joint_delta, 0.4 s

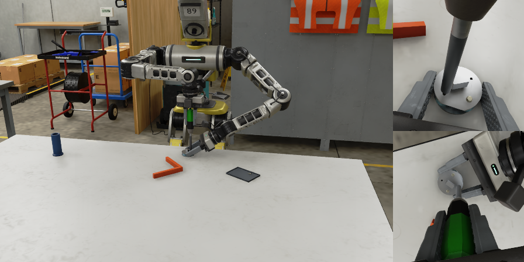R joints 88 7 -92 91 -92 88 -94, 394 48 159, 0 0 -100, 2 100 0, 27. L joints 40 48 -80 103 -79 18 -57, 385 35 15, 22 -84 -50, -97 -25 -1, 55. Torso joints 395. Base. Camera 2005 431 697, -92 -20 -33, -21 98 -1

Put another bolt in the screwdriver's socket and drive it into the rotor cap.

R498501499502499499502473 L500500500500499500500490 B500500500
